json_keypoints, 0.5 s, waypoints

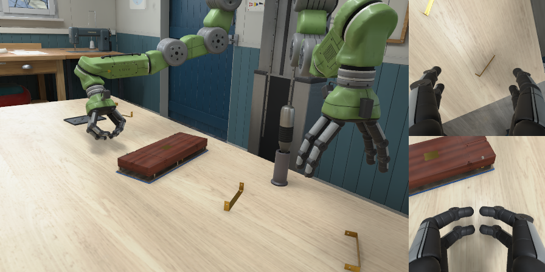R 576 -166 51, 0 59 -81, 100 1 0, 8, tips 18 -12 130, 18 12 131, -18 12 131, -18 -12 131. L 442 549 183, -2 2 -100, -87 50 3, 126, tips 19 74 147, 18 -74 146, -18 -73 147, -18 74 146. Base. Camera 1021 823 423, -62 -72 -32, -77 64 5
{"right": {"points": [576.2, -236.0, 147.7, 561.9, -165.7, 50.5, 590.2, -165.5, 50.6], "thumb": [18.4, -12.2, 130.5], "index": [18.4, 12.1, 130.6], "middle": [-18.4, 11.9, 130.6], "ring": [-18.4, -11.7, 130.5]}, "left": {"points": [444.8, 546.6, 302.5, 378.6, 585.1, 184.8, 505.2, 512.3, 180.4], "thumb": [18.8, 74.3, 146.6], "index": [18.4, -73.9, 146.5], "middle": [-18.4, -73.4, 146.7], "ring": [-18.4, 73.9, 146.5]}, "base": [0.0, 0.0, 0.000]}

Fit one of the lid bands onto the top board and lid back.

{"right": {"points": [575.0, -238.4, 147.8, 560.9, -167.7, 50.8, 589.3, -167.6, 50.9], "thumb": [18.4, -12.3, 130.5], "index": [18.4, 12.2, 130.5], "middle": [-18.4, 12.0, 130.6], "ring": [-18.4, -11.8, 130.5]}, "left": {"points": [445.3, 544.1, 304.1, 378.4, 583.2, 186.9, 505.0, 510.5, 181.4], "thumb": [18.8, 73.6, 146.6], "index": [18.4, -72.9, 146.6], "middle": [-18.4, -73.4, 146.8], "ring": [-18.4, 73.0, 146.6]}, "base": [15.2, 25.2, -0.001]}
